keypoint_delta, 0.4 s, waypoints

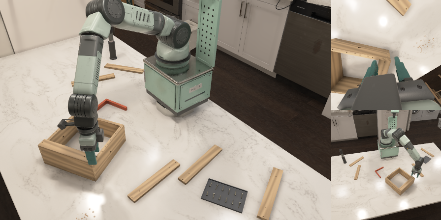R -255 783 730, -1 100 0, 3 0 -100, 49. Camera 913, 0 62 78, 100 0 0

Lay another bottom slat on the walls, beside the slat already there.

R634510483468499495536499505
